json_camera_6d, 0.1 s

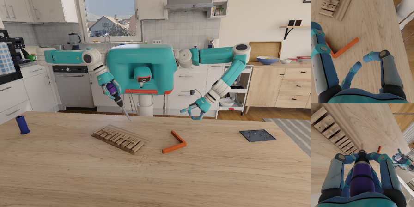R -207 -42 865, 44 84 32, 85 -28 -44, 29, tips 0 -20 123, 20 0 122, 0 22 123, -22 0 122. L 191 71 910, -62 69 38, -38 -69 62, 9, tips 0 11 111, 97 0 108, 0 -11 111, -95 0 110. Base. Camera 535, -2 -92 -40
{"right": {"position": [-0.207, -0.042, 0.865], "rotation": [0.278, -0.471, 0.837, 0.851, -0.283, -0.442], "gripper": 0.029, "thumb": [0.000, -0.020, 0.123], "index": [0.020, 0.000, 0.122], "middle": [0.000, 0.022, 0.123], "ring": [-0.022, 0.000, 0.122]}, "left": {"position": [0.191, 0.071, 0.910], "rotation": [-0.691, -0.238, -0.683, -0.378, -0.686, 0.622], "gripper": 0.009, "thumb": [0.000, 0.011, 0.111], "index": [0.097, 0.000, 0.108], "middle": [0.000, -0.011, 0.111], "ring": [-0.095, 0.000, 0.110]}, "base": [0.000, 0.000, 0.000]}

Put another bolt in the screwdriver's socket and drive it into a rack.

{"right": {"position": [-0.240, -0.039, 0.858], "rotation": [0.286, -0.445, 0.848, 0.905, -0.166, -0.392], "gripper": 0.014, "thumb": [-0.002, 0.002, 0.110], "index": [-0.002, -0.007, 0.110], "middle": [-0.010, -0.005, 0.108], "ring": [0.011, -0.006, 0.100]}, "left": {"position": [0.233, 0.078, 0.911], "rotation": [-0.602, -0.012, -0.798, -0.588, -0.669, 0.454], "gripper": 0.009, "thumb": [0.000, 0.011, 0.111], "index": [0.096, 0.000, 0.108], "middle": [0.000, -0.012, 0.111], "ring": [-0.097, 0.000, 0.108]}, "base": [0.000, 0.000, -0.001]}
